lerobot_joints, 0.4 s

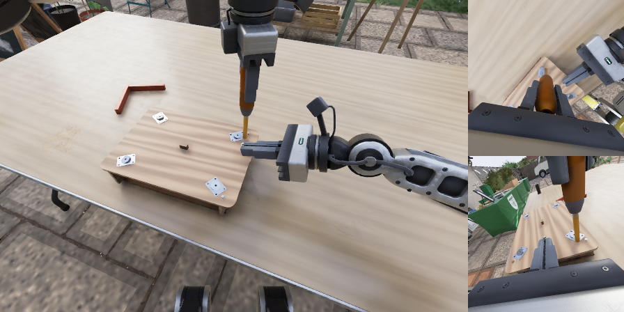R joints 40 56 -66 122 -90 18 -28, 392 -29 106, 31 90 -31, 93 -35 -10, 2. L joints 105 6 -95 75 -75 91 -11, 462 -26 200, 0 0 -100, -98 -18 0, 30. Torso joints 331. Base. Head 0 52. Camera 114 0 437, 62 0 -79, 0 -100 0
{"right_j1.pos": 40.4, "right_j2.pos": 56.1, "right_j3.pos": -66.1, "right_j4.pos": 122.3, "right_j5.pos": -90.0, "right_j6.pos": 18.5, "right_j7.pos": -27.6, "right_grip.pos": 2, "left_j1.pos": 104.9, "left_j2.pos": 6.2, "left_j3.pos": -94.8, "left_j4.pos": 75.1, "left_j5.pos": -74.9, "left_j6.pos": 90.7, "left_j7.pos": -11.0, "left_grip.pos": 28, "t1.pos": 330.8, "forward.pos": 0.0, "left.pos": 0.0, "turn_left.pos": 0.0, "pan.pos": 0.0, "tilt.pos": 52.0}

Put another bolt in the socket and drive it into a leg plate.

{"right_j1.pos": 38.2, "right_j2.pos": 50.3, "right_j3.pos": -68.3, "right_j4.pos": 117.3, "right_j5.pos": -86.3, "right_j6.pos": 14.9, "right_j7.pos": -42.2, "right_grip.pos": 0, "left_j1.pos": 104.3, "left_j2.pos": 6.2, "left_j3.pos": -95.2, "left_j4.pos": 75.3, "left_j5.pos": -75.4, "left_j6.pos": 90.1, "left_j7.pos": -11.6, "left_grip.pos": 0, "t1.pos": 329.7, "forward.pos": 0.0, "left.pos": 0.0, "turn_left.pos": 0.0, "pan.pos": -0.1, "tilt.pos": 52.0}
